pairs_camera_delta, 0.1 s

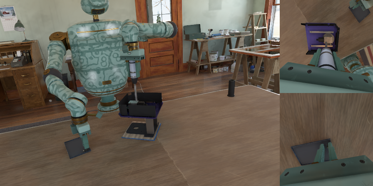R -247 236 900, 9 94 34, 50 25 -83, 14. L -29 -90 956, 7 94 32, -87 -10 48, 36. Base. Camera 537, -9 -94 -34

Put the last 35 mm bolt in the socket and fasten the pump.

R: position x=+0 y=+0 z=+0 | L: position x=+2 y=+4 z=+1 rotation rx=+0.0 ry=+0.2 rz=-0.4 grip=-9 | base forward=+0 left=+0 turn_left=+0.0
